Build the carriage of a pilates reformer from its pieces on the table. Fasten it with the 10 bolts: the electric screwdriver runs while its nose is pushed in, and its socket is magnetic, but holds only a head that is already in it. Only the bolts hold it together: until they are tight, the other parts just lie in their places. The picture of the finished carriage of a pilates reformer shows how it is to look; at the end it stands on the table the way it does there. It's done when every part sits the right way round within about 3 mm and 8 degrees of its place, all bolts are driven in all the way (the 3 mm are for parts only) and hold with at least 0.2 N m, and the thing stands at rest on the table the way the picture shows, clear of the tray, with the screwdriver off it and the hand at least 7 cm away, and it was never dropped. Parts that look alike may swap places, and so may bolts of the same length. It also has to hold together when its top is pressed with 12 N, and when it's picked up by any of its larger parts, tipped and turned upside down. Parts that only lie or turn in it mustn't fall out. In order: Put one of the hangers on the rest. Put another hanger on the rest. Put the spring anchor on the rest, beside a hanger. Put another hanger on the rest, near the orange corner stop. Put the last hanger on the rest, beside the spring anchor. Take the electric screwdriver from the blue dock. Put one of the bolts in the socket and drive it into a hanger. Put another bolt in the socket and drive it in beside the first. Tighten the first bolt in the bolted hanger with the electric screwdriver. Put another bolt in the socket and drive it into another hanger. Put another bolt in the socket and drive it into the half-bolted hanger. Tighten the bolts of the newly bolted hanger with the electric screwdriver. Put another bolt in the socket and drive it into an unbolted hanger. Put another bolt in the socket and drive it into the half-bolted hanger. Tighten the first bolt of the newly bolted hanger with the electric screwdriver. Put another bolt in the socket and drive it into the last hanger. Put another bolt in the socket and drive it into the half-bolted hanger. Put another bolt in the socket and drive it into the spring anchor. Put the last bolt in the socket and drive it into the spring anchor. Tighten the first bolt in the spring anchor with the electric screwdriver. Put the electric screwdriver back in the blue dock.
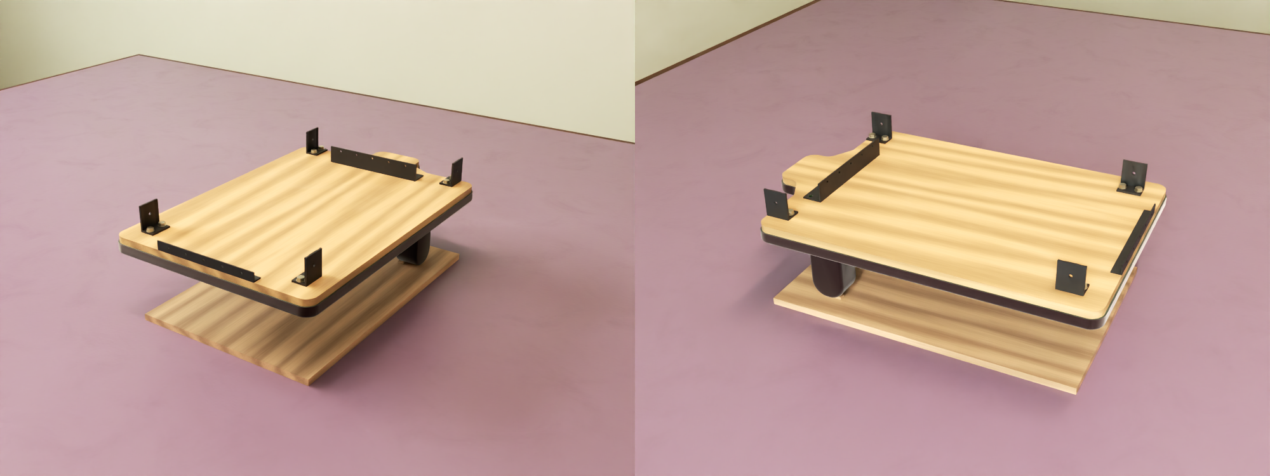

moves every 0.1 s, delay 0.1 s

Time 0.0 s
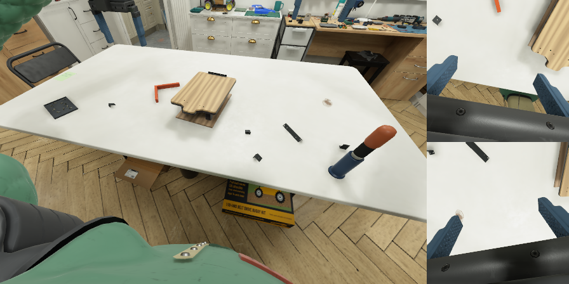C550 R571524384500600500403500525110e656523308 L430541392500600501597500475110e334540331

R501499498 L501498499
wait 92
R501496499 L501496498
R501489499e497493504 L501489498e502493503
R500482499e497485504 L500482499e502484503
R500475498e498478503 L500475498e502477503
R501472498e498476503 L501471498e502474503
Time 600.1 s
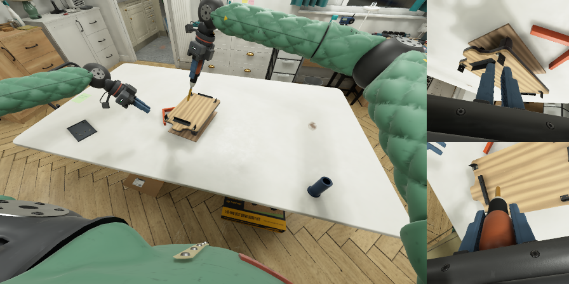C550 R481577411469595496546519587034e606538344 L423610394561579506475512596011e313553291

R531505538502500484500e473485506 L444511497491489510500
R530506535502500485500 L446511498492489509500
R526501531502500487500 L446507499493489509500
R522507525502500489500 L445511497493488510500
R517508519501500492500 L445511498493488510500e500492497
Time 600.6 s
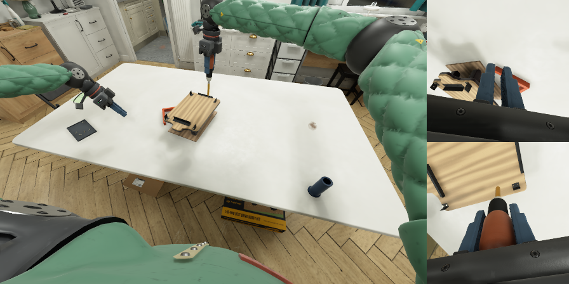C550 R496581430495600498549504587034e596529346 L393616394545589504453520586011e313530284

R511509511501500495500 L448509498494488510500
R506509506 L447508498494487510500
R503507501 L447508497495487510500
R502503499 L446507497495488510500
R501500498500500499500 L446508497496488510500
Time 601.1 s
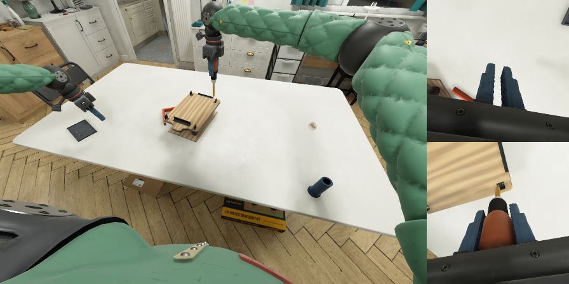C550 R500586435501600499549500587034e593530347 L367622393530595503433519572011e314519280

L447509497496488510500
L449509498497488510500
L453509499497489509500
L458507500498490508500
L463506499499491507500
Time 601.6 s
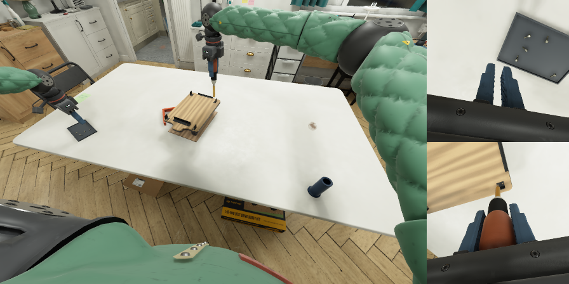C550 R500587435502600499549500587034e593530348 L336628393511599501415510552011e315514280

L467505498499492507500
L471505497499493506500
L476507497499494505500
L482510498500496504500
L488511499500497503500
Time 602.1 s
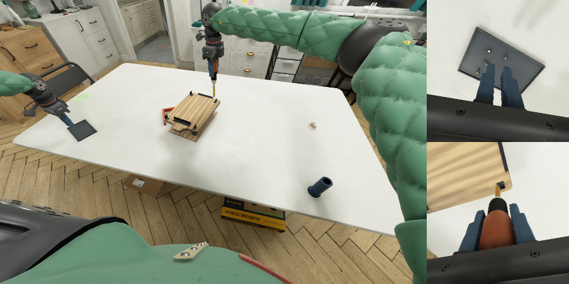C550 R500587435502600499549500587034e593530348 L320633393501600499408501540011e316514282

L493511498
L498509498
L501505498
L501500499
hold
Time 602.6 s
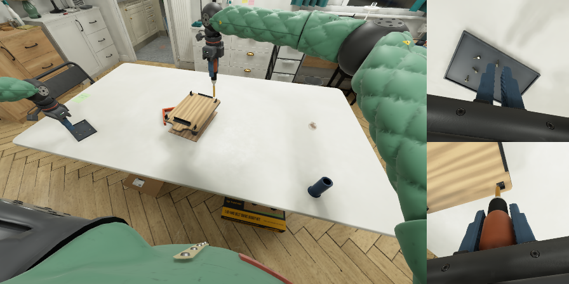C550 R500587434502600499549500587034e593530347 L317638393500600499407500538011e315517283

hold
hold
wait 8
R502499499
R503503498
R503507498
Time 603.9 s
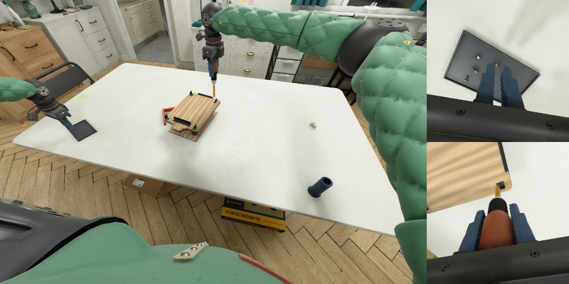C550 R500587435502600499549500587034e593530347 L317638393499600499407500538011e315517283

R502509498
R502508498
R502506498
R501503498
R500501499
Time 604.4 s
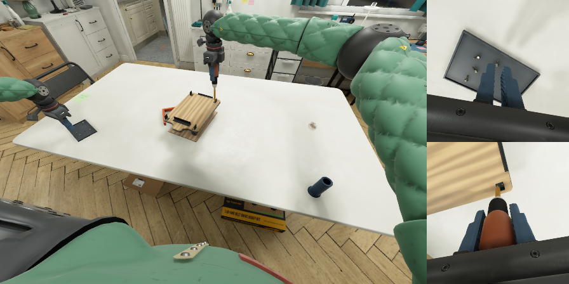C550 R501592434502600499549500587034e594532347 L317638393499600499407500538011e315517283

R500500499
R500499499
R500499498
R501498497
R502498497
